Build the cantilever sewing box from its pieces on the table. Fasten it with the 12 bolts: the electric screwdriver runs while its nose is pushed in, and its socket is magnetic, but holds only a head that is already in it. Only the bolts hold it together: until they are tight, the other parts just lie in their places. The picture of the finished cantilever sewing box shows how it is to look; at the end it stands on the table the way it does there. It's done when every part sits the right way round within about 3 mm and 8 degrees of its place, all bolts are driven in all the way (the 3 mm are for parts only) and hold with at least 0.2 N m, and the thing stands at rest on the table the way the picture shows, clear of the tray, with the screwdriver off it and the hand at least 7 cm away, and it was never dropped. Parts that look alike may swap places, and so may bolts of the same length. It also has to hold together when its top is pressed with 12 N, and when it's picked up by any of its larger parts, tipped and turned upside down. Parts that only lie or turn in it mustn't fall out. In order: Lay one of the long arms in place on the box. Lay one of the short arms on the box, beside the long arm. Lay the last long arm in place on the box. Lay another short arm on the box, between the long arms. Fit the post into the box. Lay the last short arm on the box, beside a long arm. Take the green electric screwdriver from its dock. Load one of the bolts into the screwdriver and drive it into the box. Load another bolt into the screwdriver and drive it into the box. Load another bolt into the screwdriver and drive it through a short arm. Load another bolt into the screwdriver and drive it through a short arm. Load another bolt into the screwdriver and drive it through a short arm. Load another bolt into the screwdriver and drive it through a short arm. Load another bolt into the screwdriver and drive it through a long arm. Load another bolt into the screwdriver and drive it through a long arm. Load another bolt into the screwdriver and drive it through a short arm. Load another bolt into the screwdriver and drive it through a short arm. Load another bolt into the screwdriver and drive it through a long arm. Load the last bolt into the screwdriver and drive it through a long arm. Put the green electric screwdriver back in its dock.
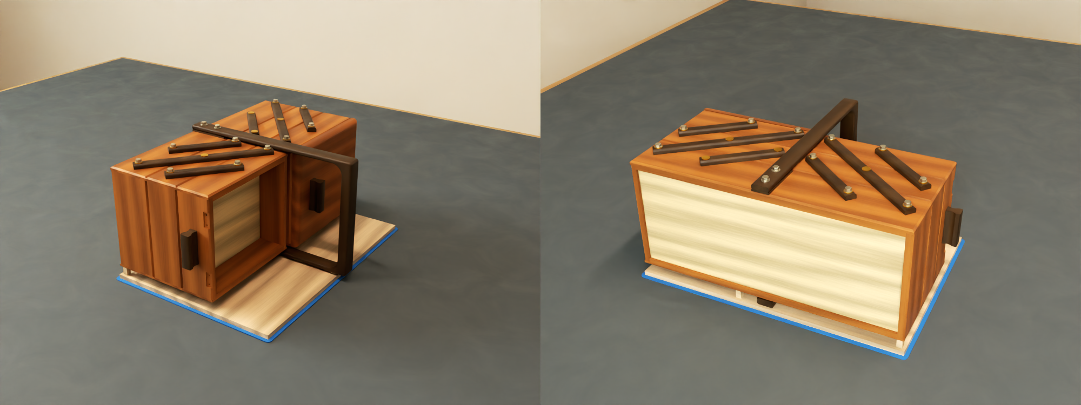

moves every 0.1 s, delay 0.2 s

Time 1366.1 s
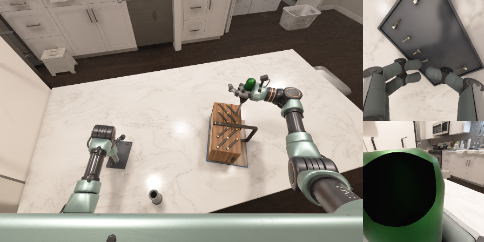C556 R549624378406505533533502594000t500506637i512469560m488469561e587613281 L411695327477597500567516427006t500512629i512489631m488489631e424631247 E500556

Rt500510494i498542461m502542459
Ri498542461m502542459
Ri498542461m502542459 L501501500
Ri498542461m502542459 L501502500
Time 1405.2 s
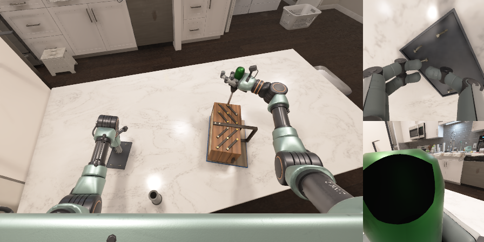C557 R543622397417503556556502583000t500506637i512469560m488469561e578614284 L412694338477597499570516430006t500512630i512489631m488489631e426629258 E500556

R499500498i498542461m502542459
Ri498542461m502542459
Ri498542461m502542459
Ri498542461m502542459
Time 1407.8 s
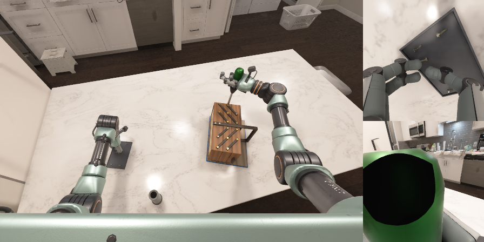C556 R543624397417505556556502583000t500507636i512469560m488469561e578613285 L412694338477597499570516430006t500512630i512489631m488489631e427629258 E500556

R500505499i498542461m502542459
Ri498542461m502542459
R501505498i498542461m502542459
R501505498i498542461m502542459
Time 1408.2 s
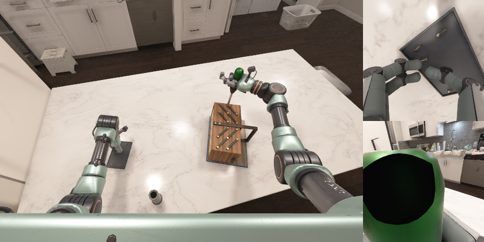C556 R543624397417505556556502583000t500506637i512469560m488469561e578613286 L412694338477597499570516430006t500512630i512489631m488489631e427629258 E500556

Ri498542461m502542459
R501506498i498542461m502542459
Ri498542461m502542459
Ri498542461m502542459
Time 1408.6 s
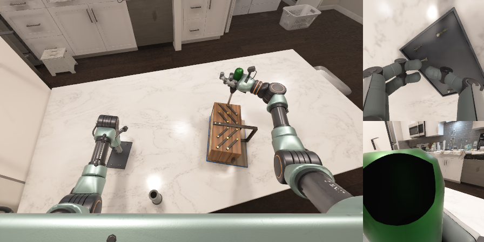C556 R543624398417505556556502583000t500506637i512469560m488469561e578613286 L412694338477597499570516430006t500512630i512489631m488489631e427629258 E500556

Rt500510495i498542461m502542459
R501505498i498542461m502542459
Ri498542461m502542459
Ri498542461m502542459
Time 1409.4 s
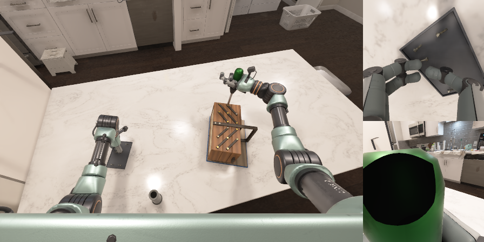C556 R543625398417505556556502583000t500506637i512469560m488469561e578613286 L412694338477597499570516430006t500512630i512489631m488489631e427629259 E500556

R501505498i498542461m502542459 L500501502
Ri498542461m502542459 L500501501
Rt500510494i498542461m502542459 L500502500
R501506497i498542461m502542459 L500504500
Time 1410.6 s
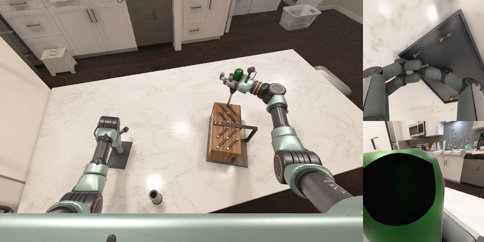C556 R543625397417505556556502583000t500507636i512469559m488469561e578613286 L412698339477597499570516430006t500512630i512489631m488489631e427629260 E500556

Ri498542461m502542459 L500499500
Ri498542461m502542459 L500499500
Ri498542461m502542459 Lt500501501
Ri498542461m502542459
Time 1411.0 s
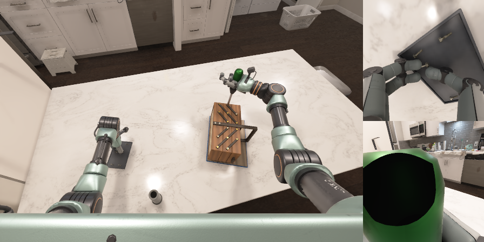C556 R543625398417505555556502583000t500507636i512469559m488469561e578613287 L412698339477597499570516430006t500512629i512489631m488489631e427629260 E500556

Ri498542461m502542459
Ri498542461m502542459
Ri498542461m502542459
Ri498542461m502542459
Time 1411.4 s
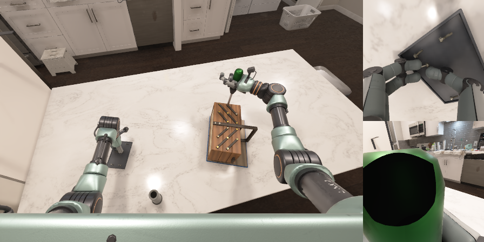C556 R543625398417505556556502583000t500507636i512469559m488469561e578613286 L412698339477597499570516430006t500512629i512489631m488489631e427629260 E500556

Ri498542461m502542459
Ri498542461m502542459
Rt500509496i498542461m502542459
Ri498542461m502542459 Lt500499500i500501500m500501500
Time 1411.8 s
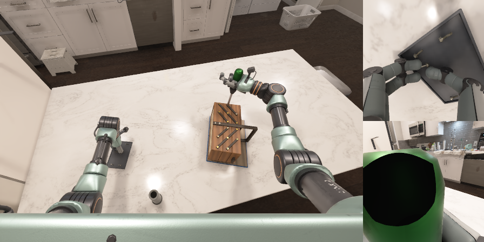C556 R543625398417505556556502583000t500507636i512469559m488469561e578613286 L412698339477597499570516430006t500512629i512489631m488489631e427629260 E500556

Ri498542461m502542459 Lt500497499i500503499m500503499
Ri498542461m502542459 L500501500t500496498i500503498m500504498
Ri498542461m502542459 Lt500496498i500504498m500504498
Ri498542461m502542459 L501500500t500497499
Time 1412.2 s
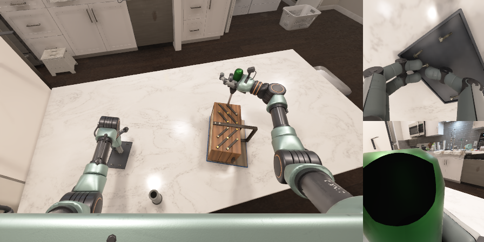C556 R543625398417505556556502583000t500506637i512469559m488469561e578613286 L412698339477597499570516430003t500510629i512491630m488490630e427629260 E500556

Ri498542461m502542459 Lm500502499
Ri498542461m502542459 L501500499t500498499i500502499
Ri498542461m502542459 L500501499t500498499i500502500m500502500
Ri498542461m502542459
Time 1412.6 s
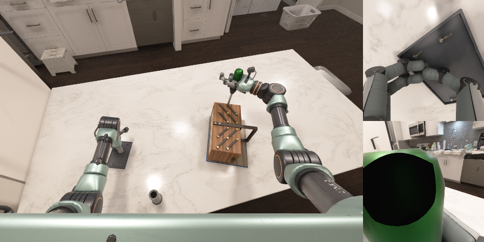C556 R543625398417505556556502583000t500506637i512469559m488469561e578613286 L412699339477597499570516430000t500507627i512493629m488493629e427629260 E500556

Ri498542461m502542459 L500501500
Ri498542461m502542459 Lt500500501i500500501m500500501
Rt500510495i498542461m502542459
Ri498542461m502542459 L501500499
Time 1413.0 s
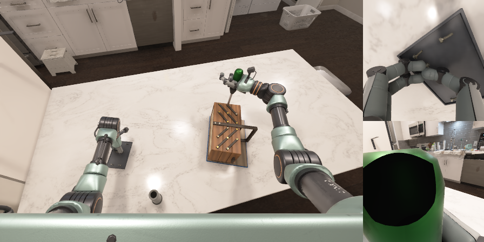C556 R543625398417505556556502583000t500506637i512469559m488469561e578613286 L412699339477597499570516430000t500506627i512495628m488495629e427629260 E500556

Ri498542461m502542459
Ri498542461m502542459 Li500501501m500501500
Ri498542461m502542459
Ri498542461m502542459 Lt500499500
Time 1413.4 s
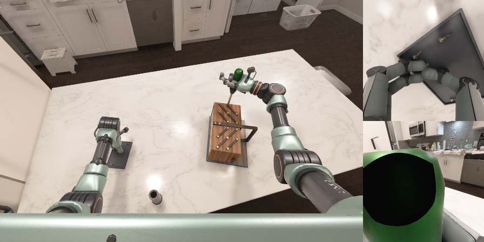C556 R543625398417505556556502583000t500506637i512469559m488469561e578613286 L412699339477597499570516430000t500506627i512495628m488494630e427629260 E500556

Ri498542461m502542459
Ri498542461m502542459
Ri498542461m502542459
Rt500510494i498542461m502542459
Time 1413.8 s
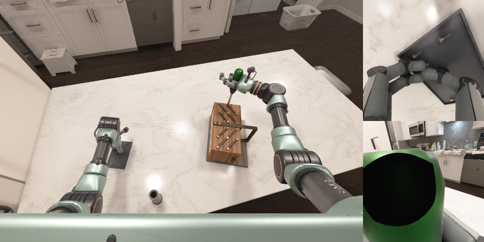C556 R543625398417505556556502583000t500506637i512469559m488469561e578613286 L412699339477597499570516430000t500506628i512495629m488495630e427629260 E500556

Ri498542461m502542459
Ri498542461m502542459
Ri498542461m502542459
Ri498542461m502542459
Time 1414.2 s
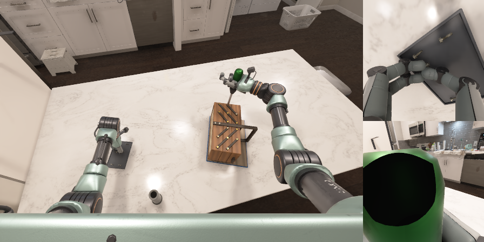C556 R543625398417505556556502583000t500507636i512469559m488469561e578613286 L412699339477597499570516430000t500506628i512495629m488495630e427629260 E500556

Rt500509496i498542461m502542459
Ri498542461m502542459
Ri498542461m502542459
Ri498542461m502542459
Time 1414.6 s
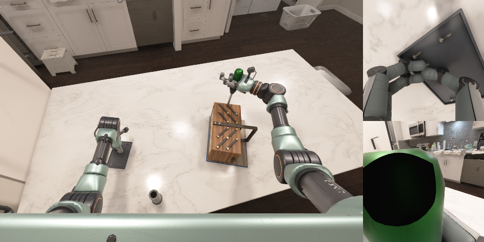C556 R543625398417505556556502583000t500507636i512469559m488469561e578613286 L412699339477597499570516430000t500506628i512495629m488495630e427629260 E500556

Ri498542461m502542459
Ri498542461m502542459
Ri498542461m502542459
Rt500509496i498542461m502542459
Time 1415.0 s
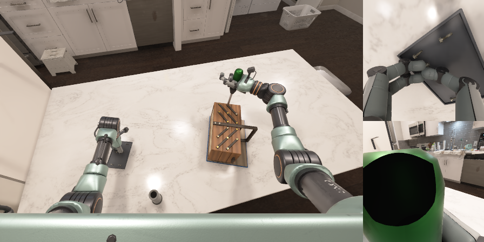C556 R543625398417505556556502583000t500507636i512469559m488469561e578613286 L412699339477597499570516430000t500506628i512495629m488495630e427629260 E500556

Ri498542461m502542459
Ri498542461m502542459
Rt500509495i498542461m502542459
Ri498542461m502542459
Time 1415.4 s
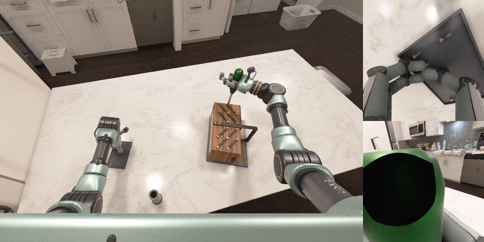C556 R543625398417505556556502583000t500506637i512469559m488469561e578613286 L412699339477597499570516430000t500506628i512495629m488495630e427629260 E500556

Ri498542461m502542459
Ri498542461m502542459
Ri498542461m502542459
Ri498542461m502542459
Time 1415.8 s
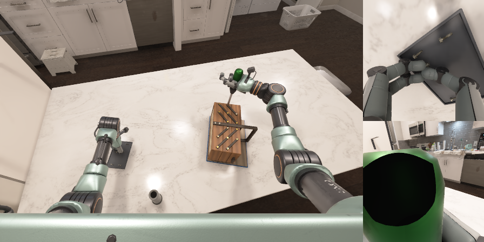C556 R543625398417505556556502583000t500507636i512469559m488469561e578613286 L412699339477597499570516430000t500506628i512495629m488495630e427629260 E500556

Ri498542461m502542459
Ri498542461m502542459
Ri498542461m502542459
Ri498542461m502542459
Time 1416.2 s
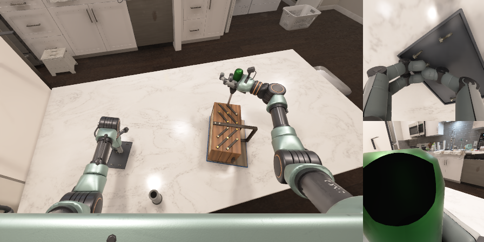C556 R543625398417505556556502583000t500507636i512469559m488469561e578613286 L412699339477597499570516430000t500506628i512495629m488495630e427629260 E500556

Ri498542461m502542459
Ri498542461m502542459
Ri498542461m502542459
Ri498542461m502542459
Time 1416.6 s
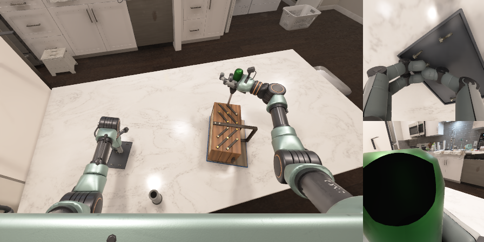C556 R543625398417505556556502583000t500507636i512469559m488469561e578613286 L412699339477597499570516430000t500506628i512495629m488495630e427629260 E500556

Ri498542461m502542459
Ri498542461m502542459
R501503498t500508496i498542461m502542459 L500500500
R501500498i498542461m502542459 L500499499
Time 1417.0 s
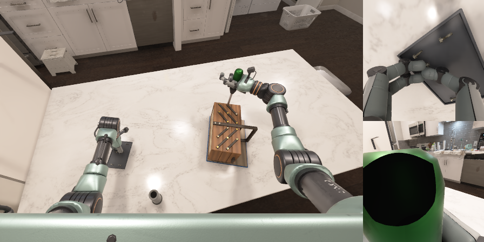C556 R543625398417505556556502583000t500507636i512469559m488469561e578613286 L412699339477597499570516430000t500506628i512495629m488495630e427629260 E500556

R501497498i498542461m502542459 L500497499
R500495499i498542461m502542459 L500495499
R500493499i498542461m502542459 L500492499i500501500m500501499
R500490498i498542461m502542459 L500491499
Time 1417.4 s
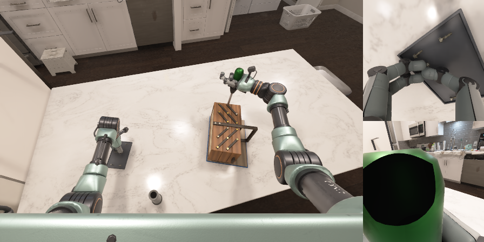C557 R543624397417505556556502583000t500507636i512469559m488469561e578613285 L412698339477597499570515430000t500506628i512495629m488495630e427629259 E500556

R499484498i498542461m502542459 L500489499t500499500
R499482498i498542461m502542459 L500486499m500501500
R495483493501499500500i498542461m502542459 L508487500499500497500
R489483488501497501500i498542461m502542459 L519489503499501492500
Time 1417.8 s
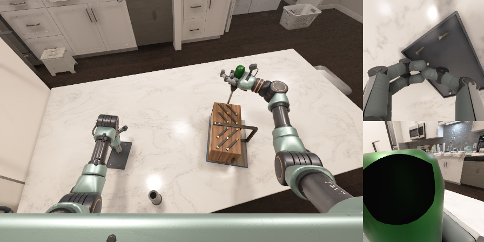C557 R543621397417503556556502583000t500507636i512469559m488469561e578614284 L412695338477597499570516430000t500506628i512496629m488495629e426629258 E500556

R482481483501495502500i498542461m502542459 L530488508498501486500
R478479478502493502500i498542461m502542459 L537486510498501483500t500499499
R475477474503492502500i498542461m502542459 L542483512498501481500
R474476470503492503500i498542461m502542459 L545482514497501479500
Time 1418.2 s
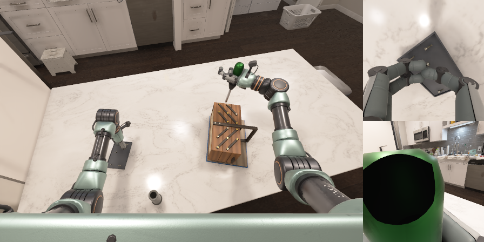C557 R537613391414500552552502586000t500507636i512469559m488469561e578616282 L422688341492600497570504429000t500506628i512495630m488495630e427628261 E500556

R473473469502492503500i498542461m502542459 L546481513497502478500
R473471470502492503500t500508497i498542461m502542459 L546481510498502479500
R474471470502492503500i498542461m502542459 L548482508498501479500
R477474472502493502500i498542461m502542459 L547483508498501479500
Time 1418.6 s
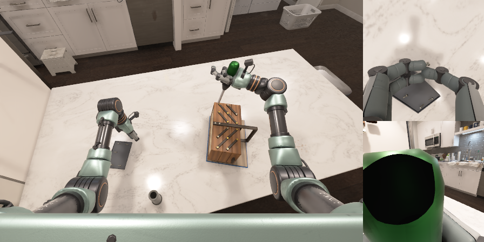C557 R526602379409494541541500591000t500507636i512469559m488469561e575620276 L443680347522597493566480428000t500506628i512496630m488495630e429625269 E500556

R479476475502494502500i498542461m502542459 L545483508498501479500
R481479479502494502500i498542461m502542459 L543482508498501479500
R484483482502495502500i498542461m502542459 L543481508498501479500
R487485484501496501500t500509495i498542461m502542459 L546480509498501478500
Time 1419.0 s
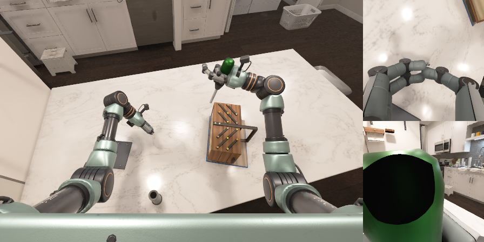C557 R516591368406489533533499594000t500506637i512469559m488469561e571623273 L464672351550586489555459428000t500506628i512496629m488495630e433623275 E500556

R492491489i498542461m502542459 L547480508498501479500
R497496495i498542461m502542459 L546480507498501480500
Ri498542461m502542459 L547480506499500479500
Ri498542461m502542459 L545479505499499479500
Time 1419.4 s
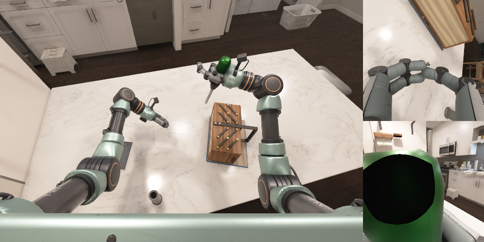C557 R511587362405486528529498596000t500506637i512469559m488469561e567624271 L484663355574566485538441428000t500505628i512496629m488495630e438619282 E500556

Ri498542461m502542459 L543479504499499481500
Ri498542461m502542459 L544477505499499481500
Ri498542461m502542459 L540479503499498483500
Ri498542461m502542459 L536480502499498485500i500501500
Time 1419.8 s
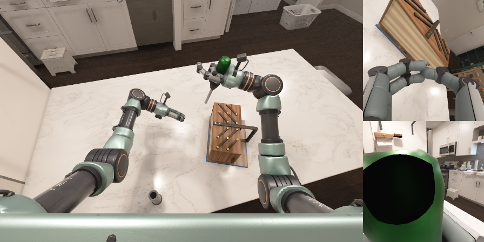C557 R511587362405486528529498596000t500506637i512469559m488469561e567624271 L503653358590540485519431430000t500505628i512496629m488495630e444615287 E500556

Ri498542461m502542459 L529484501499498488500
Ri498542461m502542459 L523488500499498490500t500498499m500502499
Ri498542461m502542459 L513493499500499494500i500502499
Ri498542461m502542459 L504496498t500497499
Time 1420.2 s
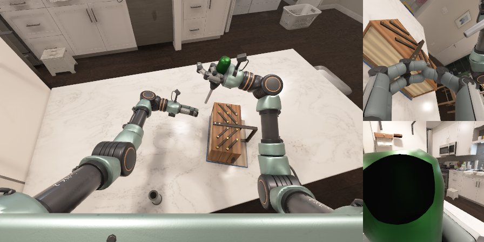C557 R511587362405486528529498596000t500506637i512469559m488469561e567624271 L518645359597520486506427432000t500506628i512496630m488495630e450611291 E500556

Rt500509495i498542461m502542459 Li500503499m500503499
Ri498542461m502542459 Lt500497498
Ri498542461m502542459 Lt500497498
Ri498542461m502542459
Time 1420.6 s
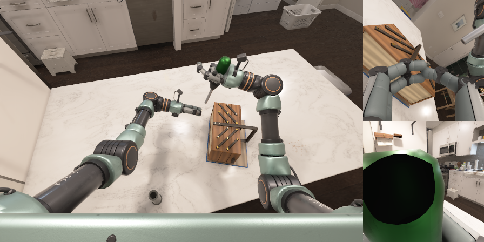C557 R511587362405486528529498596000t500507636i512469559m488469561e567624271 L520644359598517487503427431000t500505628i512496630m488496630e451610291 E500556

Ri498542461m502542459 Lt500496498
Ri498542461m502542459
Rt500508496i498542461m502542459
Ri498542461m502542459
Ri498542461m502542459 Lt500497498
